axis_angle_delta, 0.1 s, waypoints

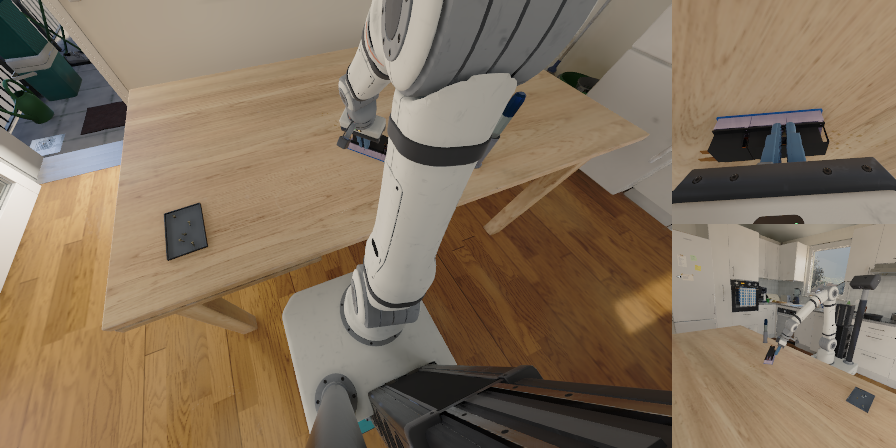R 487 -153 818, 26 -28 -92, 75 67 1, 6. Base. Camera -13 126 1294, 48 -18 -86, -35 -94 0

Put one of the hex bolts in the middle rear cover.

position: 0.0 -0.1 -0.3; gripper: 0.6
base: 0.0 0.0 0.0
